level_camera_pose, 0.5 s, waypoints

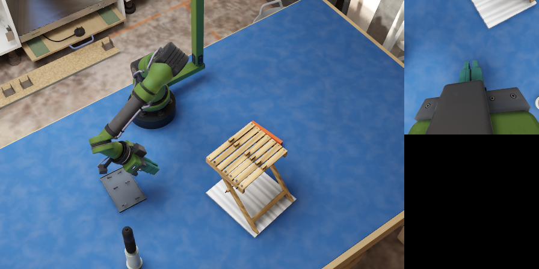R -148 1499 952, 61 78 12, 38 -16 -91, 6. Camera 1605, 0 81 59, 100 0 0
R463875488561578512538484409006

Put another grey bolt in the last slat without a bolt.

R488849480594531516522484404000
